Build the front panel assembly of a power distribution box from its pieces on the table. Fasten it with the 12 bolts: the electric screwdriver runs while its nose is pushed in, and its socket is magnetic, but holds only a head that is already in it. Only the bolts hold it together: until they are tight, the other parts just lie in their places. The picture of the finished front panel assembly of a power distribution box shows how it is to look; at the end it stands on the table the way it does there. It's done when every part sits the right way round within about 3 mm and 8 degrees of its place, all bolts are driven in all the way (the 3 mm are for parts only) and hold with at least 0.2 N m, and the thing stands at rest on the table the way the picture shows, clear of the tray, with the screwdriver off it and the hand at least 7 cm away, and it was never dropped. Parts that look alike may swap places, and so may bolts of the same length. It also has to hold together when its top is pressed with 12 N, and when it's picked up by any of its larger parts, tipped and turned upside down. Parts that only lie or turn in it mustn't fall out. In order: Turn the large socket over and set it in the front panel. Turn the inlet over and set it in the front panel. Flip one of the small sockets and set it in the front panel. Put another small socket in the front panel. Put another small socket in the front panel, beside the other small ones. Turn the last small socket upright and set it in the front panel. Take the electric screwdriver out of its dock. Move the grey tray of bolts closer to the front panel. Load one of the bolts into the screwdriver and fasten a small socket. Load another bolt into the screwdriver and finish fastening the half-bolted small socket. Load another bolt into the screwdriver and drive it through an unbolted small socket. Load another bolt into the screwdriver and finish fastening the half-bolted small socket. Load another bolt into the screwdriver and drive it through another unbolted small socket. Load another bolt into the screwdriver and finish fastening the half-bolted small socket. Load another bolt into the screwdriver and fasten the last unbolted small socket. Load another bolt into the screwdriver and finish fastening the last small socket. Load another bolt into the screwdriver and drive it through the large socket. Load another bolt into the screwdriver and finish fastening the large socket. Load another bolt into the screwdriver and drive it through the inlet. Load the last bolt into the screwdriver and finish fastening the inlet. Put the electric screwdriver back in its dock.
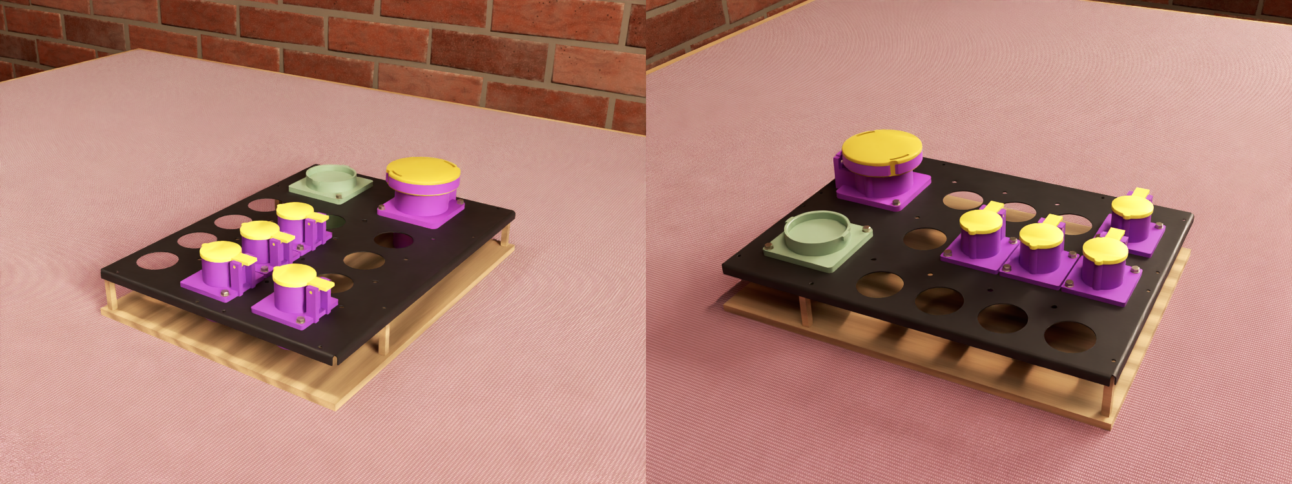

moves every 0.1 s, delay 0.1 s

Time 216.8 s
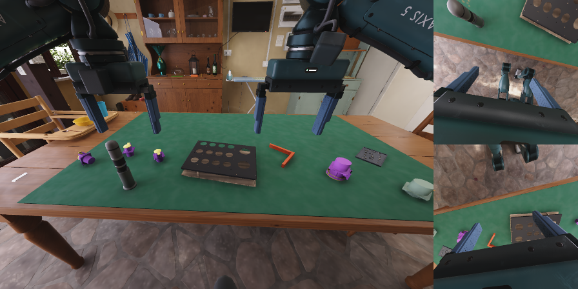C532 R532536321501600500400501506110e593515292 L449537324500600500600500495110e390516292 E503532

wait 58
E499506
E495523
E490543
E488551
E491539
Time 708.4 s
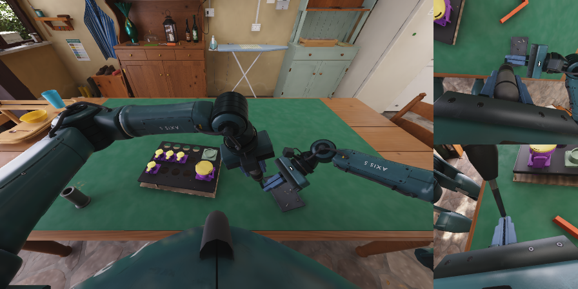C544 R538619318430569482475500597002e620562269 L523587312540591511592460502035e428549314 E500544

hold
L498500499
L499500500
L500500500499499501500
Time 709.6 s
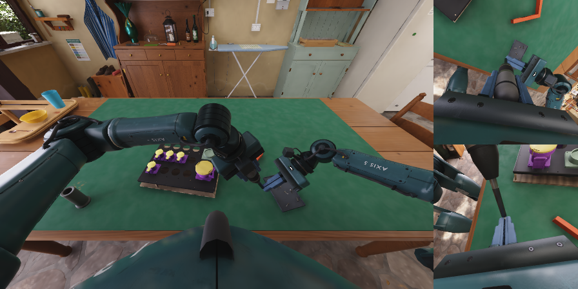C544 R538619318429569482475500597002e620562269 L521588312549586513575451544035e421556312 E500544

L500499500491483498500
L499499500491484498500
L499499500491484498500
L499499500491483498500
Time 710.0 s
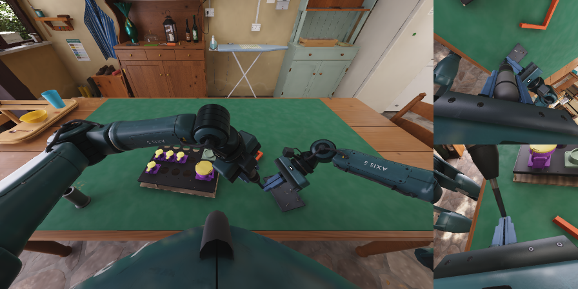C544 R538619318429569482475500597001e620562269 L521588312549586513560456567035e421558311 E500544

L500499500491483498500
L500499500491484498500
L500499500491484498500
L499499500491484498500
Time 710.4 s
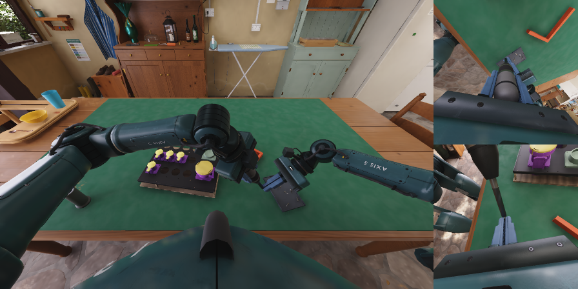C544 R538619318430569482475500597001e620562269 L521588312549586513540465585035e422561311 E500544

L499499500494489499500
hold
hold
hold
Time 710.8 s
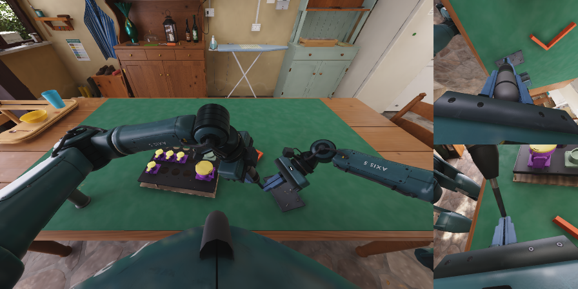C544 R538619318430569482475500597001e620562269 L521588312549586513531469590035e422561311 E500544

hold
hold
hold
hold
